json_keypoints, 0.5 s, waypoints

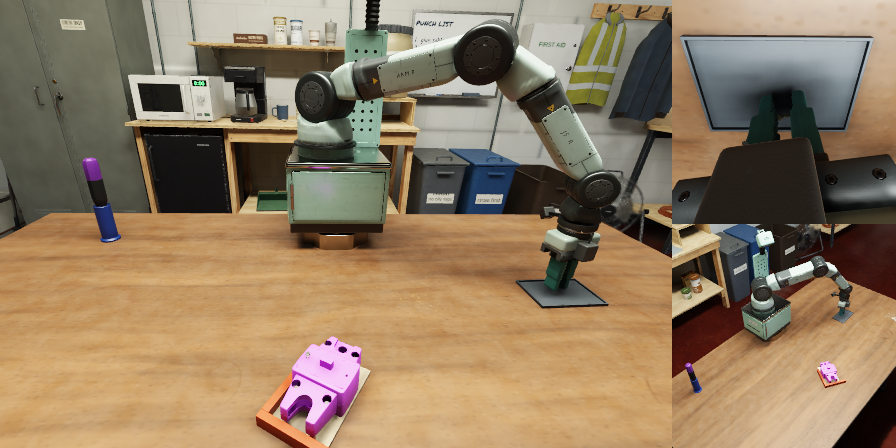R 287 477 784, 0 0 -100, 22 -97 0, 16. Camera 877 -56 1187, -91 6 -41, 5 100 3
{"arm": {"points": [287.0, 477.0, 904.0, 282.5, 495.2, 784.1, 290.6, 459.7, 783.9]}}

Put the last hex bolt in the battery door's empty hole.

{"arm": {"points": [291.2, 476.7, 896.5, 287.1, 492.6, 776.6, 294.3, 461.3, 776.5]}}
